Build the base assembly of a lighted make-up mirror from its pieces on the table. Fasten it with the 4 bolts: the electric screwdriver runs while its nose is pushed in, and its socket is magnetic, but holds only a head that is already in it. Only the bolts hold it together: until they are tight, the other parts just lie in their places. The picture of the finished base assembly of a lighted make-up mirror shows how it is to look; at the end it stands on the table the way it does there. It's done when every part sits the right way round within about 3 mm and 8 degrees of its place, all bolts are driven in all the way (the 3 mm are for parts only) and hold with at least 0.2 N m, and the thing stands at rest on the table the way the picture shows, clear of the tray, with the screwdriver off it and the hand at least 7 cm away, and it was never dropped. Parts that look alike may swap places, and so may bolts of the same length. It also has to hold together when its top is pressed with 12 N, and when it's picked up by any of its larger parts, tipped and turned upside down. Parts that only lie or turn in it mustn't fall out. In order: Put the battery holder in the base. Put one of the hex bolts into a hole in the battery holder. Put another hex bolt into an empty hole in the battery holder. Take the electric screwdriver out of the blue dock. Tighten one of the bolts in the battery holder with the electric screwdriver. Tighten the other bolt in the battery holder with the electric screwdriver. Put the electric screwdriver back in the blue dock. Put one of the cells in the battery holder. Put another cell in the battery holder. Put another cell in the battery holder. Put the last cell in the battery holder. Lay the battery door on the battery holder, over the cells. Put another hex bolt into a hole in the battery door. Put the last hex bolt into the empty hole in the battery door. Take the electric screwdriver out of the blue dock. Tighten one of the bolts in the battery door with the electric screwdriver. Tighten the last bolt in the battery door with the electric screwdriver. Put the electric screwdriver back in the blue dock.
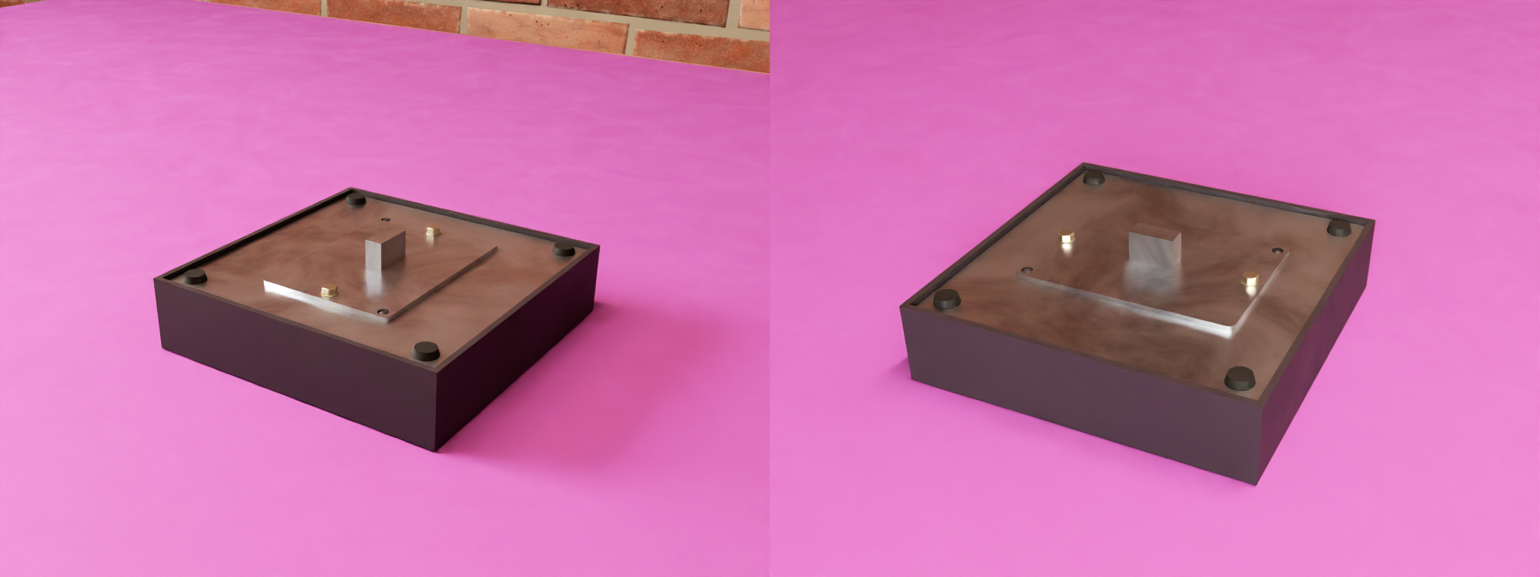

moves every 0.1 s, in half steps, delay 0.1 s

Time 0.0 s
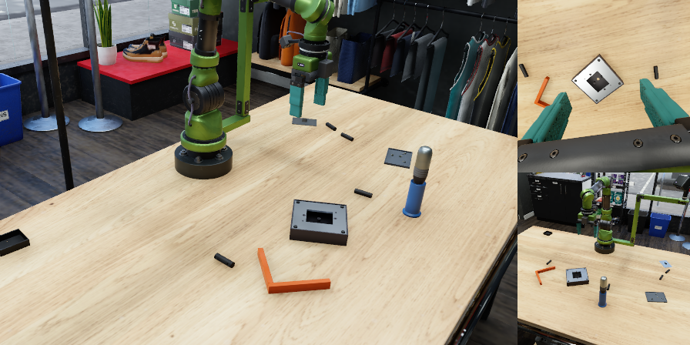C529 R538617535500600500560500580094e478554583

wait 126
R497502497500502500500
R492506491500504500500
R479512476499510499500
R467520460497518497500
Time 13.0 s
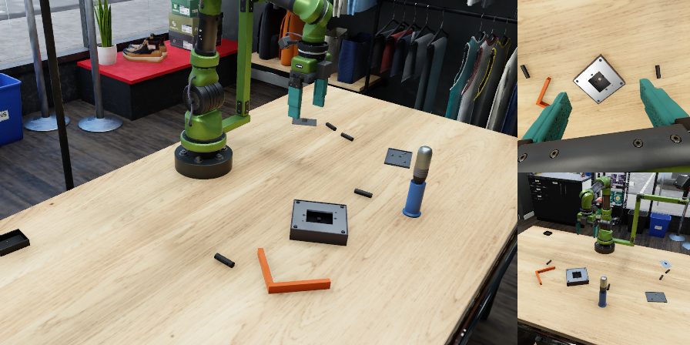C529 R536618532501600499563500578094e477554583

R453528446497526497500
R440534438497532497500
R430538437496534496500
R426536438494534497500
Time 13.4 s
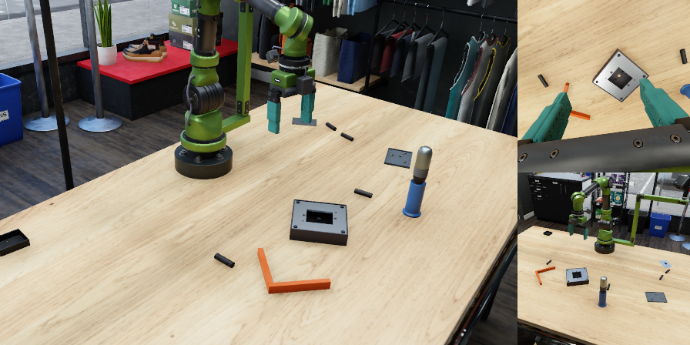C529 R524625520503600497578500562094e476554582

R423534438494534497500
R420536438494534497500
R420536441494534497500
R419534442496532499500
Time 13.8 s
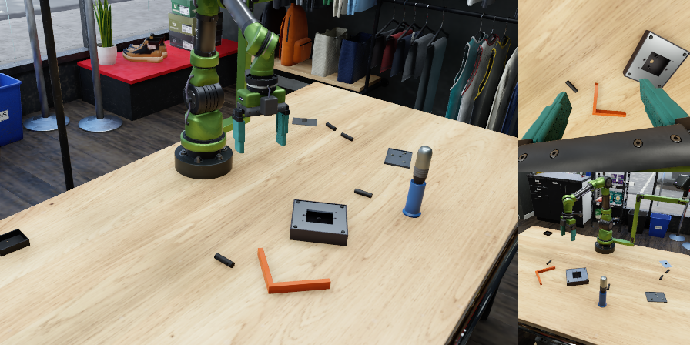C529 R507633506504600492592500540094e476555580

R414532444494532500500
R412534447494532500500
R409534449494532500500
R409532452494530500500
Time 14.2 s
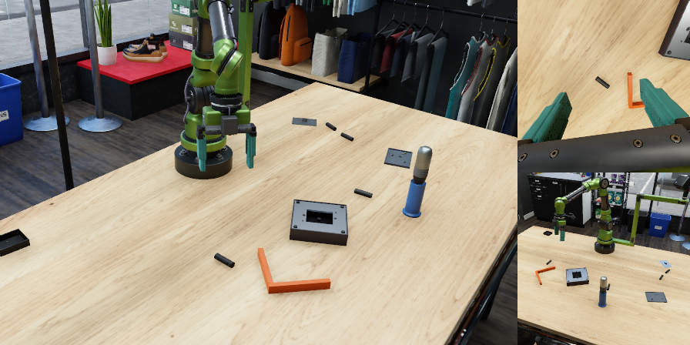C529 R488640495502599488598500517094e477556573

R407530456494530500500
R404530459494528500500
R401530462494528500500
R401532465494528500500
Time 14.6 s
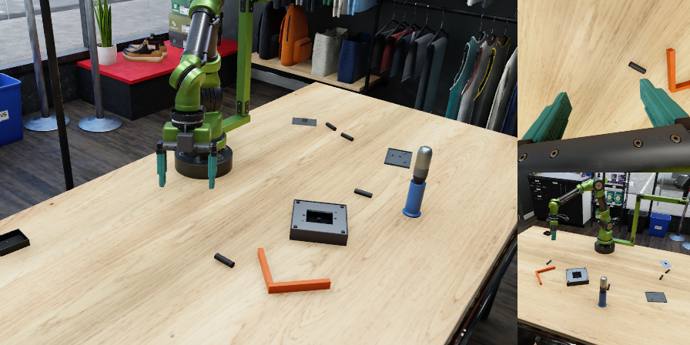C529 R467647486499599484600500496094e477558565

R404532468496528501500
R403530469496526501500
R401530473494526503500
R400528478494524503500
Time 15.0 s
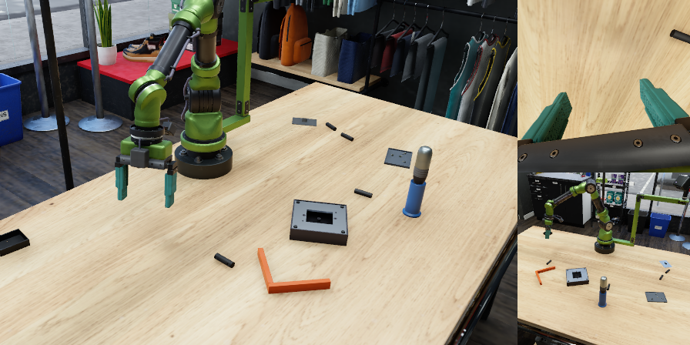C529 R446654479495598482597500476094e475562554

R401524482496524501500
R398524485496524501500
R397526489496524501500
R395526493496522501500e475534452
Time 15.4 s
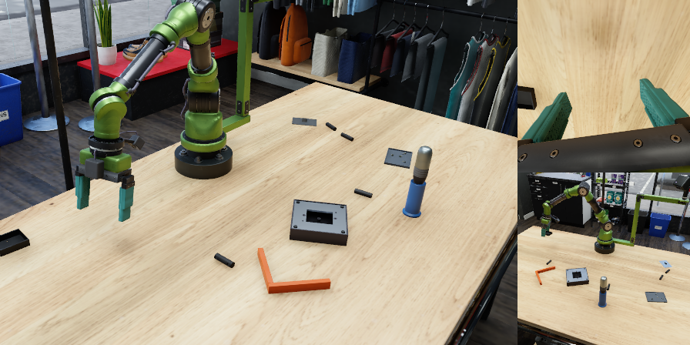C529 R424659476491598480591500459094e469568544

R394526497497522503500e485542447
R397524500496522504500e485546447
R397524506496522504500e481550449
R397522511497522503500e477554450
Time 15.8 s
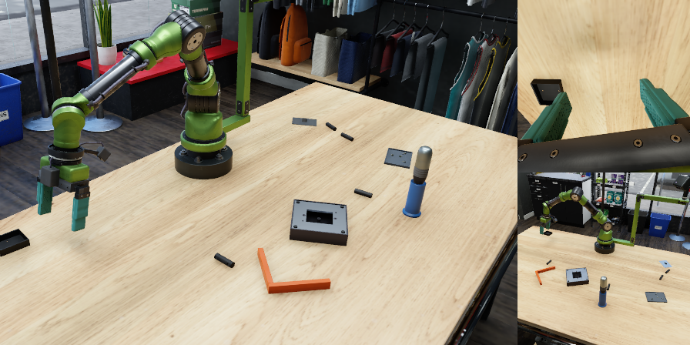C529 R402665476486597480583500444094e465578532

R397520514497520503500e471560453
R398522516496520501500e467564457
R409526516497518503500e467564463
R426530516497516503500e471560470
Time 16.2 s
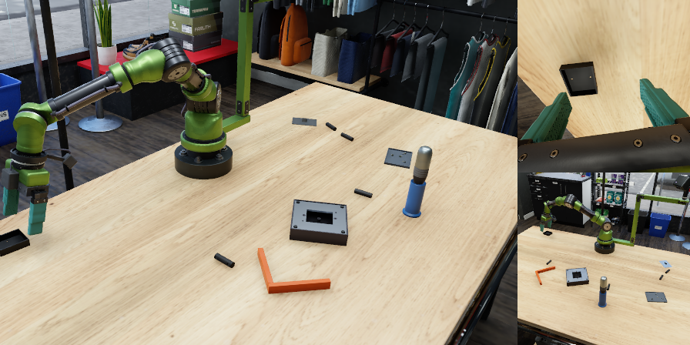C529 R380670479482596481574500433094e457592523

R449530514497510503500e482552476
R470530510499506501500e492542480
R487526504e499532484
R496518501
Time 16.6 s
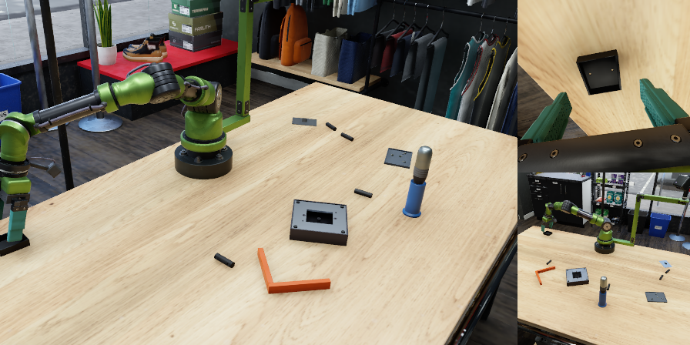C529 R373676481480596481570500429094e454601519

R500510500
hold
hold
Re504506496
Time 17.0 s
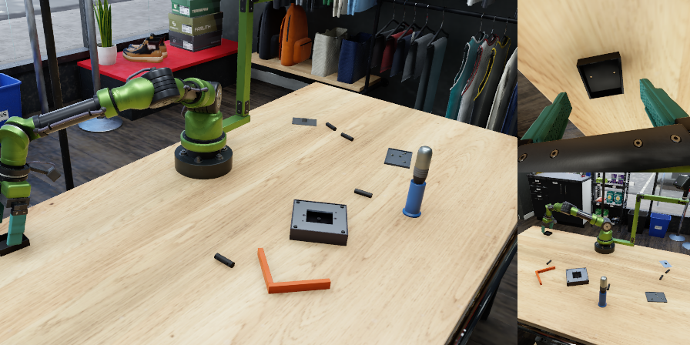C529 R373677481480596481570500429094e454602518

hold
hold
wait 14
R500502500500500500473
R500504500
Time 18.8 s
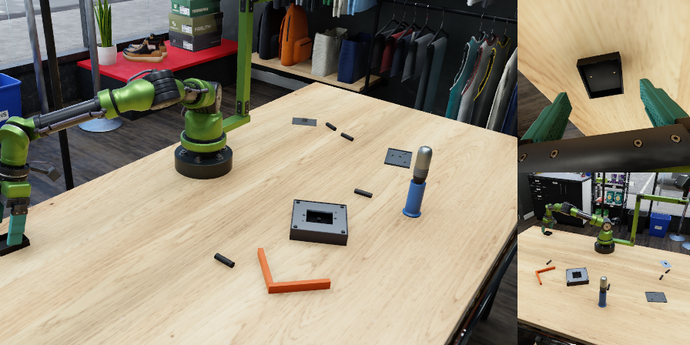C529 R373677481480596481570500429094e455603518

R500506500e503512494
R501510499
R500512497e504518493
R499514499
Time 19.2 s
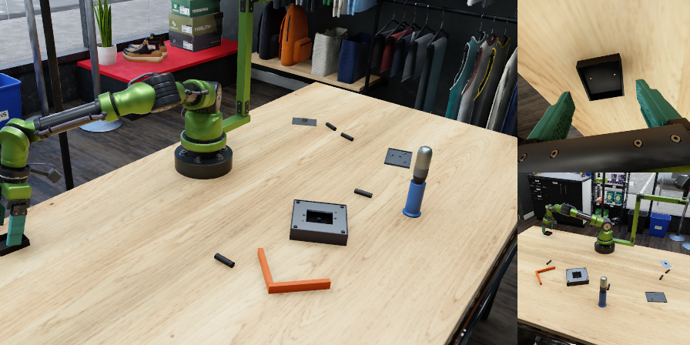C529 R373679481480596481570500429070e455606517

R500514500
R500512500e501512496
R500510500501500499500
Re503516494
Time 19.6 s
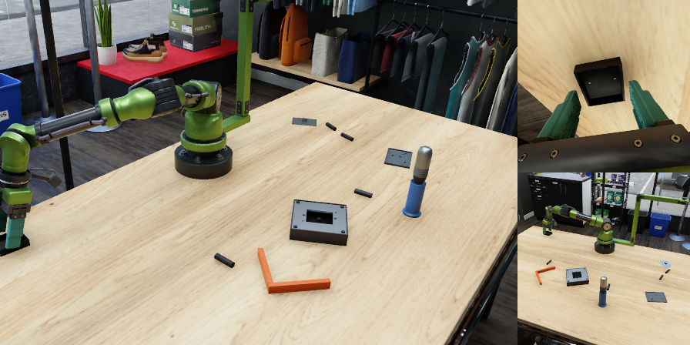C529 R373682481480596481570500429067e456608516

hold
hold
R500500500500500500460
R500500500500500500460
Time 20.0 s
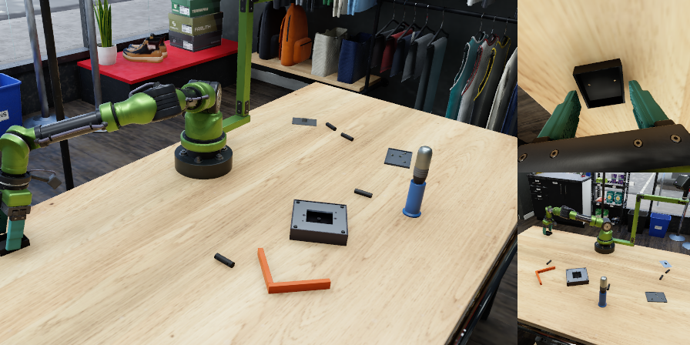C529 R373682481481596481570500429067e456610515

R500500500500500500460
R500500500500500500460
R500500500500500500490
R500500500500500500490
R500500500500500500490
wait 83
R500498500
R500494500
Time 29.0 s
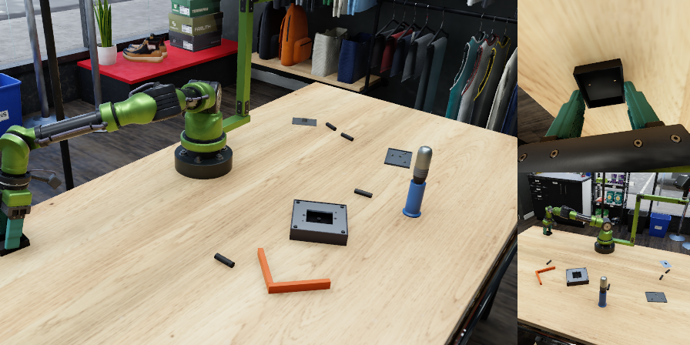C529 R373682481481596481570500429054e456610515

R500486500
R503476500
R511470497500498500500
R524468493500494500500e524482502
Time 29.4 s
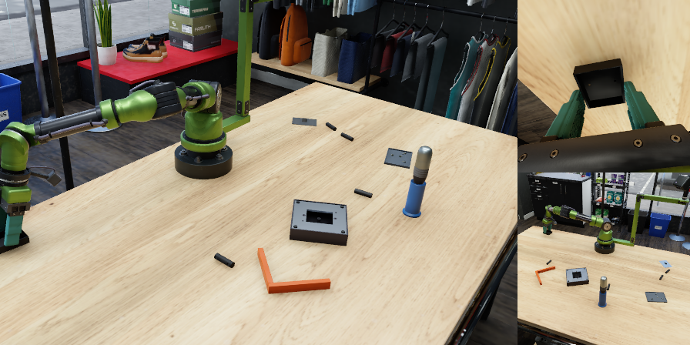C529 R373678481481596481571500429054e457607516

R545472486500486500500
R570480480503480500500
R588488476503476500500
R599492473503472500500e572476508
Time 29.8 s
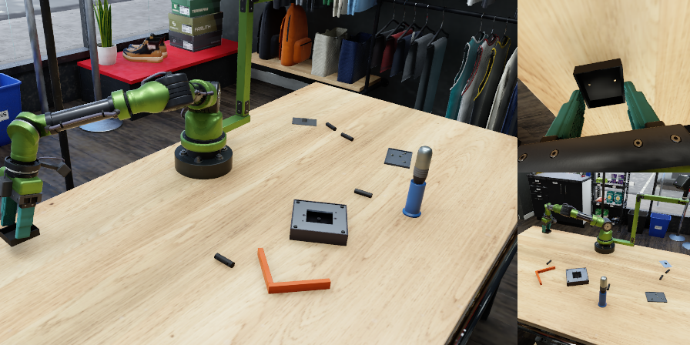C529 R385673477482596480578501438054e468601517

R604494474503470500500
R606494477503470500500
R608496484501468499500e569472522
R608498490501468499500
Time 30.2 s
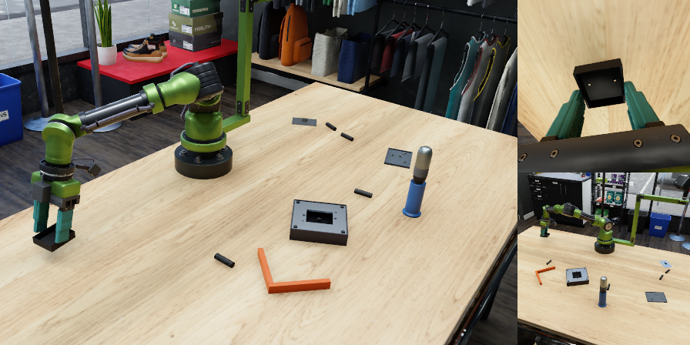C529 R407671472487597478590502456054e484595520

R609498494503468500500
R609496497501466501500
R609494503501466501500e562474540
R607496507503466500500
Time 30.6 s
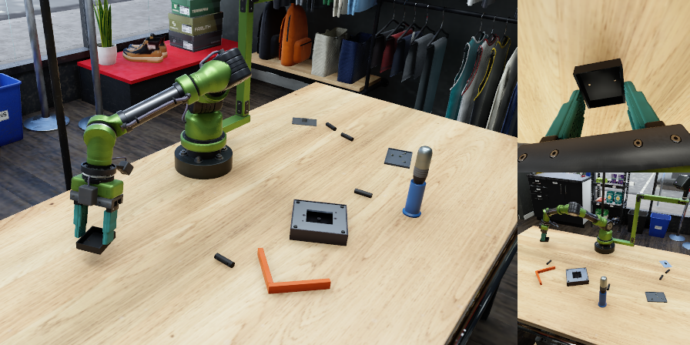C529 R431671471492597476598503480054e498589528

R607498510503466500500
R606498511503464500500
R607496513501464501500
R607496515501464501500e543480553
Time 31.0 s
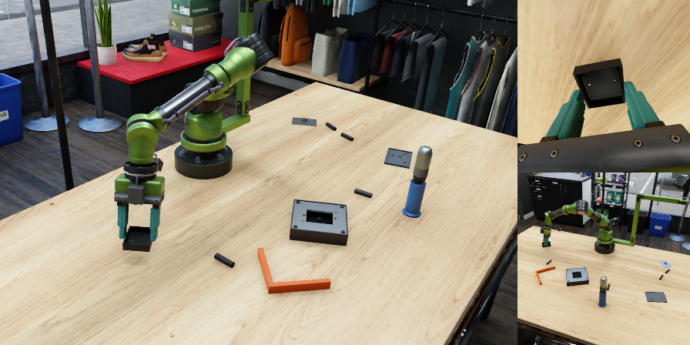C529 R454670474497597476600504506054e508583539

R606496520501462501500
R604494524503460500500
R604494527501460501500e528480554
R604496527501460501500
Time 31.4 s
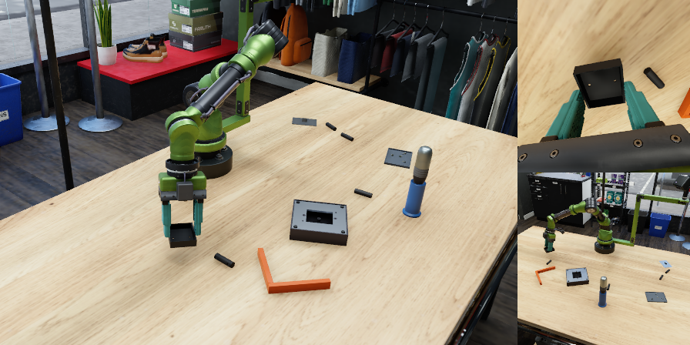C529 R477669478503597477594505534054e515579551

R601496530501460501500
R601492532501458501500
R601492538500458503500e515486555
R600494539500458503500
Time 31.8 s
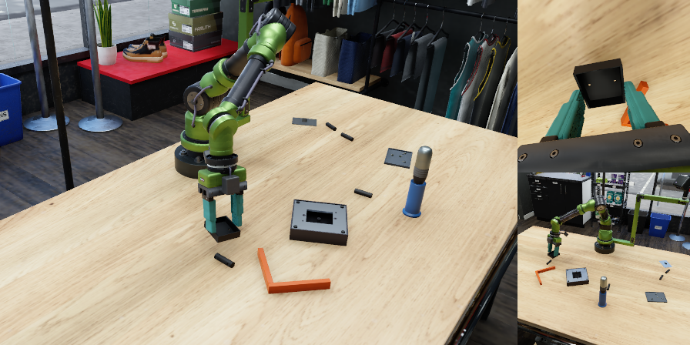C529 R499668485508597479579507561054e518575563

R598496541500458503500
R600496545501458501500
R598496549501458501500e506492547
R596496552500458503500
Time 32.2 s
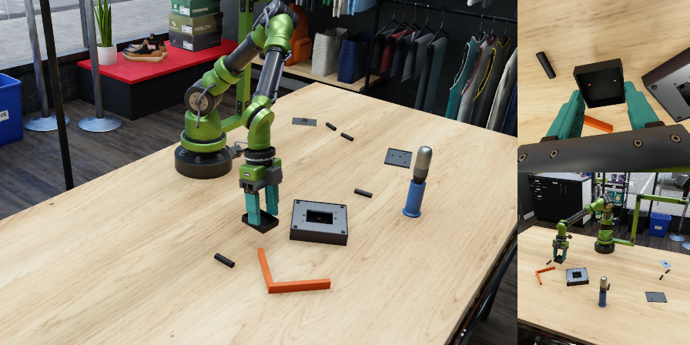C529 R520667495512598482556508582054e520573574

R595496555500458503500
R595494555499460501500
R587498552499462501500e505500534
R574504548500466500500
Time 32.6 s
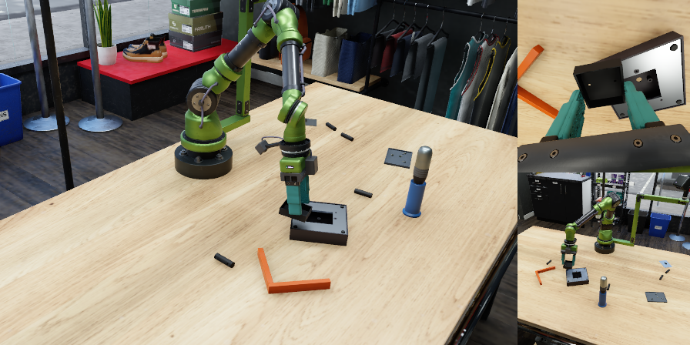C529 R541666506515598485528510595054e521572582

R553512537500474500500
R532516524500484500500
R515516513500492500500
R506512506500496500500
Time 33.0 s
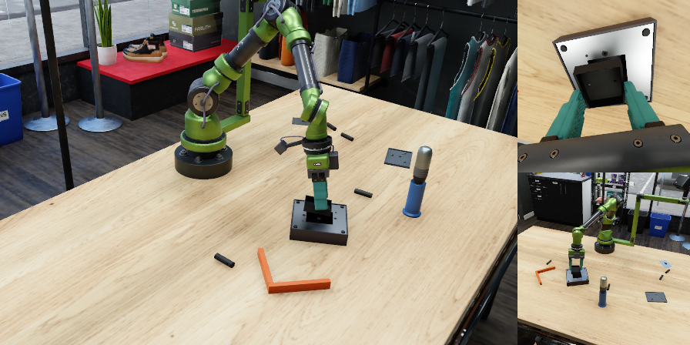C529 R551668513517598488512510599054e522573584

R501506501
hold
hold
hold
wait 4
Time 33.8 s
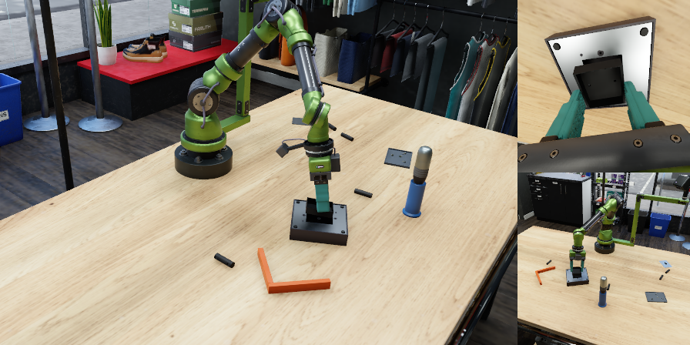C529 R551669514517598488511510599054e522573584

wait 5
R500502500
R500504500
R501508499
R503512500
R503514500
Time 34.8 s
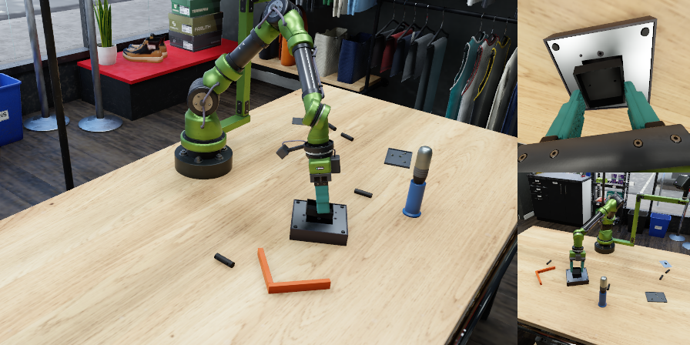C529 R552671514517598488511510599054e523573583

R500516500
R500512500501500501500
R503508503
hold
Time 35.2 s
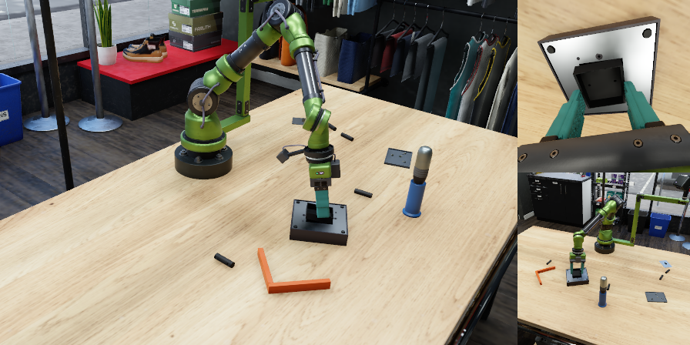C529 R552674514516598489511509599054e524575582

R503502503
R503500503501500496500
R501502501504500493500
R499502499506500492500
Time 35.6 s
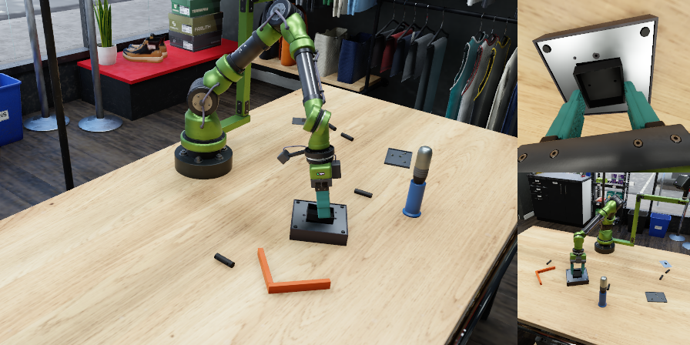C529 R552674514519598490511508599054e523574581

R499502499507500493500
R499502499507500493500
R499504499506500492500e497500489
R497504500504500493500
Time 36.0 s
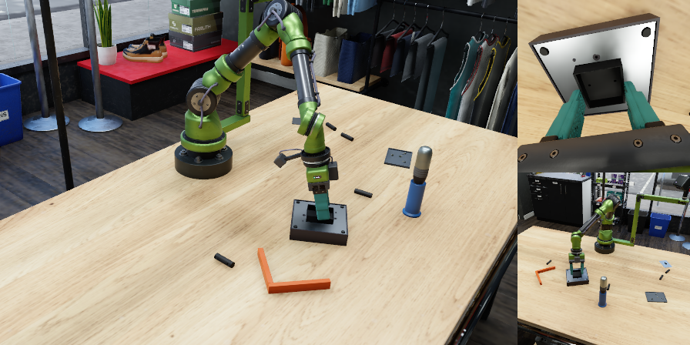C529 R552675514524597495511503599054e522574578

R497504500504500496500
R500504500503500497500
R500506500
R500506500
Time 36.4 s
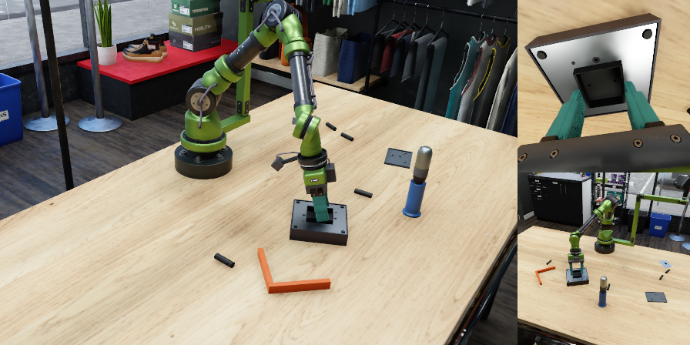C529 R552676514527596497511500599054e522574576

R500506500
R500504500
R499504499
R499504499
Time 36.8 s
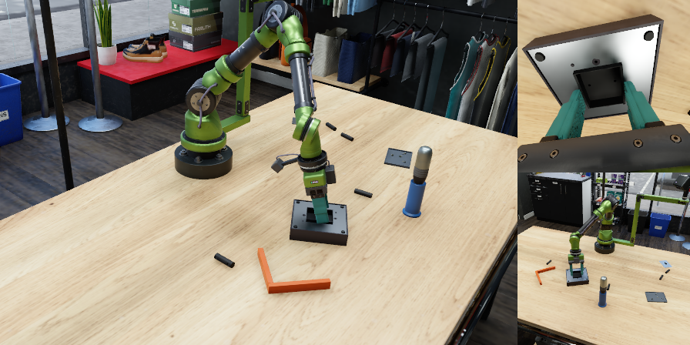C529 R552677514527596497511500599054e522574576

R500504500
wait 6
R500500500500500500514
R500500500500500500509
hold
hold
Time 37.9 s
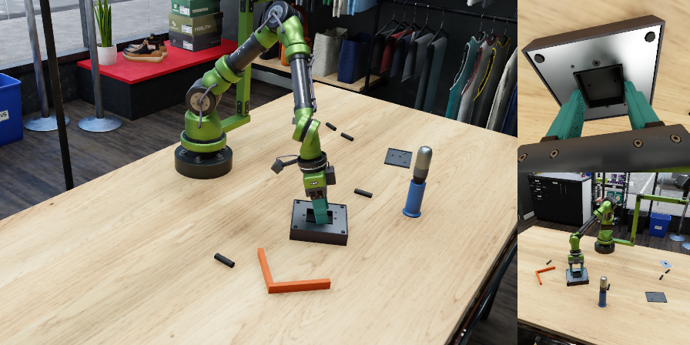C529 R552677514527596497511500599054e523574576

hold
hold
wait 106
R500498500
R500496500
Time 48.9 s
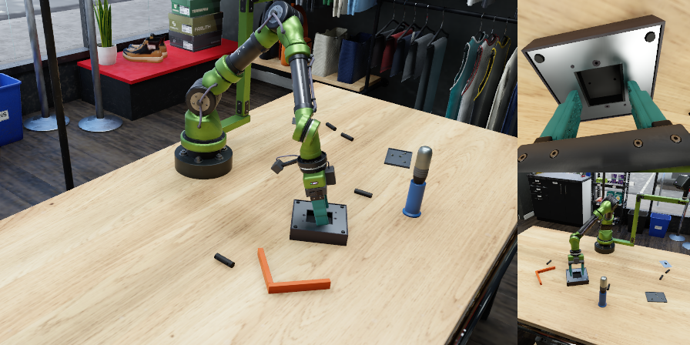C529 R552677514527596497511500599063e523574576

R501488501
R501478501
R511470506500502500530
R525466512501502501500
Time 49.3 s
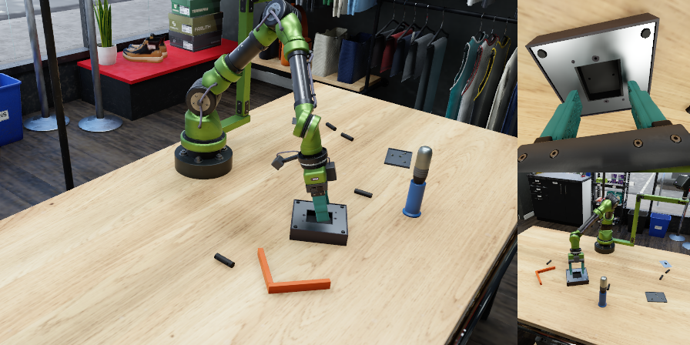C529 R553673515527596496512500599063e521573578

R542470523501502504500
R560478539500504506500
R573488552500506506500e526518550
R581494558501506507500
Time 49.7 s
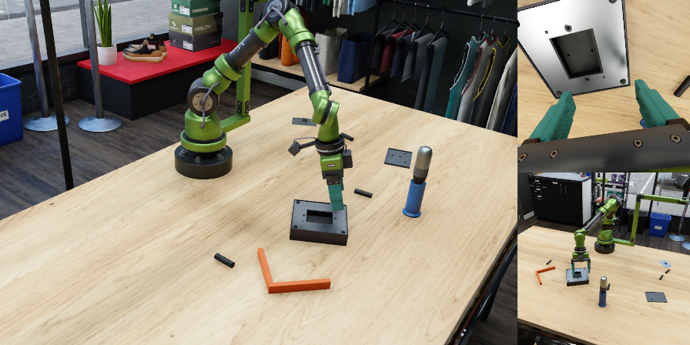C529 R565668522523597496515500599093e523574586

R581496563501506507500
R578496569501506507500
R577494570501506507500e523530547
R575496572503504506500
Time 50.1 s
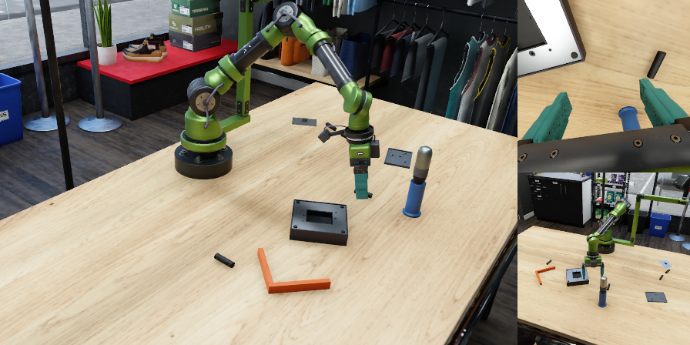C529 R582667537517598496519500598093e529580596

R570496577501504504500
R564498583501506504500e508518528
R561498586501506507500e503508514
R560496587501506507500e503504503
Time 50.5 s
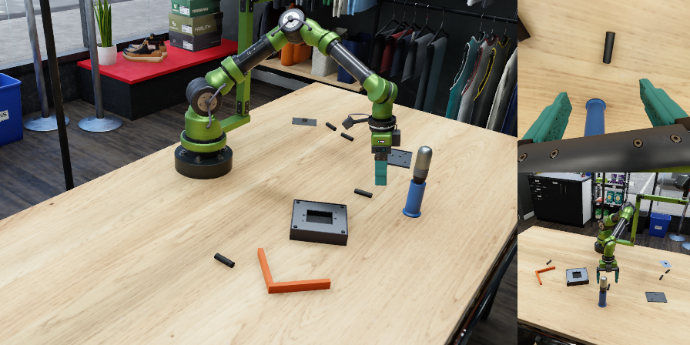C529 R596666554513599497523500597093e532584602

R557496590501506504500e506508503
R553496591501504504500e510514504
R547496591503504506500
R541494591503506506500e513520507
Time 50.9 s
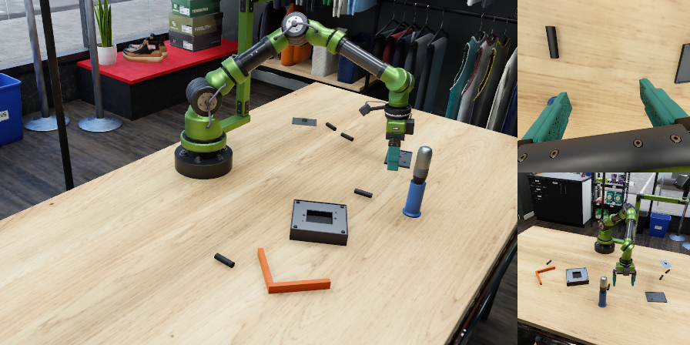C529 R608665574508600497527500596093e534587604

R536494597503506506500e510518504
R531490601501504504500
R526490604501504504500e511524511
R523492604503504506500
